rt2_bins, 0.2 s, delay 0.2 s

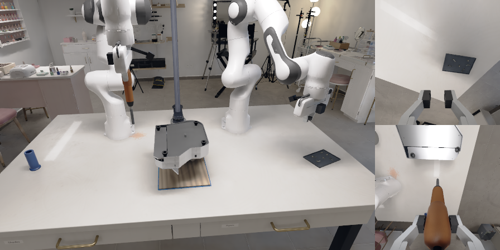R 460 -191 467, -1 0 -100, 100 5 -1, 35. L 408 574 228, 0 -1 -100, -49 87 -1, 21. Camera 1289 -27 695, -88 6 -47, 7 100 -2

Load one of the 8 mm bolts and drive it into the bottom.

0 134 162 137 127 128 155 176 130 151 101 128 130 149 194
